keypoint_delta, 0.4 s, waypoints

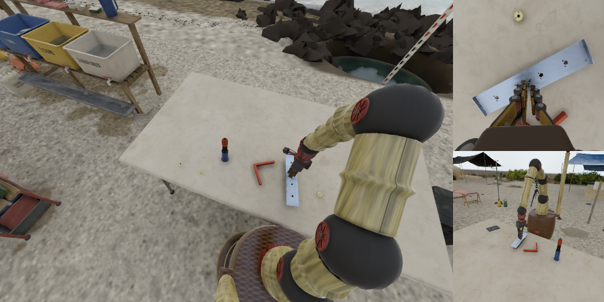R 354 857 387, 3 100 -1, -57 1 -82, 6. Base. Camera 937, 0 85 53, 100 0 0

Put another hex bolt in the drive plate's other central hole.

R500506499496500496503500505 B500500500
